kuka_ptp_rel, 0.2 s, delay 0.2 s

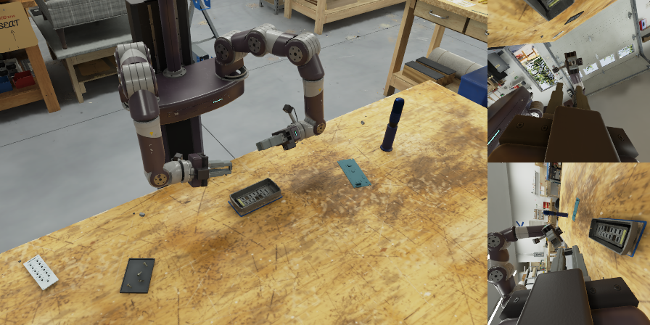R joints 15 48 24 97 -99 -78 81, 446 -66 924, 14 96 -23, 29 -26 -92, 16. L joints 18 65 8 98 -108 -93 148, 425 86 933, 0 -100 0, 77 0 64, 24. Torso joints 692. Base. Camera 1296 -536 1767, -65 41 -65, 53 85 0

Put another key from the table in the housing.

R: PTP_REL {A1 -1.98, A2 3.06, A3 0.48, A4 -2.70, A5 0.35, A6 -4.93, A7 -4.87}
R: GRIP(0.0)
L: PTP_REL {A1 -3.30, A2 -0.46, A3 0.58, A4 1.13, A5 3.25, A6 0.49, A7 1.29}
